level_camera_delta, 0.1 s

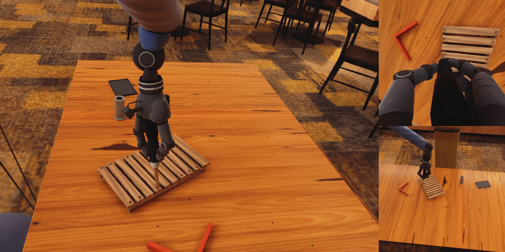R -36 551 630, 11 98 -16, -64 20 74, 15, tips 0 -18 175, 15 24 178, -15 16 176. Base. Camera 708, 6 58 81, 100 -10 0

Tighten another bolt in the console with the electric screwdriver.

R512499483514500512485t500517493i500482494m500490496 B500500501
